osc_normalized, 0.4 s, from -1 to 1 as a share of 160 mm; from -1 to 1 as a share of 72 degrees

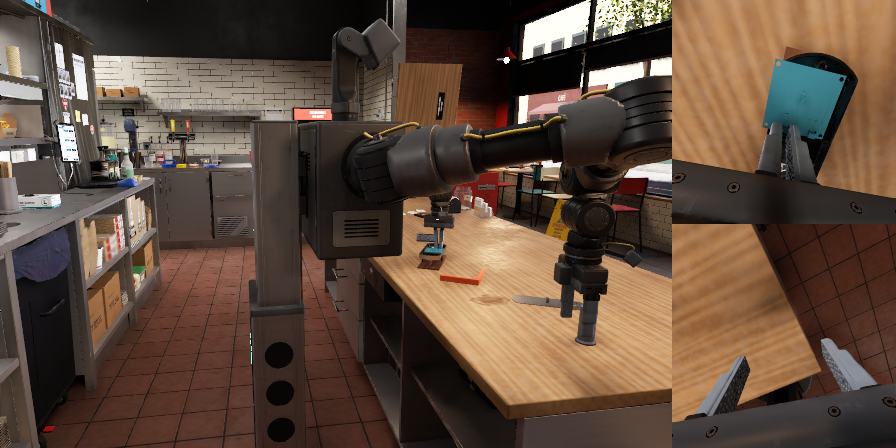R 450 -298 910, 0 0 -100, -26 -96 0, 82. L 561 612 838, 1 0 -100, -85 53 -1, 7. Base. Camera -178 -1043 1272, 19 96 -19, 98 -19 0

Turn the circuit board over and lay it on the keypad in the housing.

[0.000, 0.000, 0.000, 0.000, 0.000, 0.000, -0.48, -0.045, 0.046, -0.074, 0.005, 0.009, -0.007, 1.00, 0.000, 0.000, 0.000]
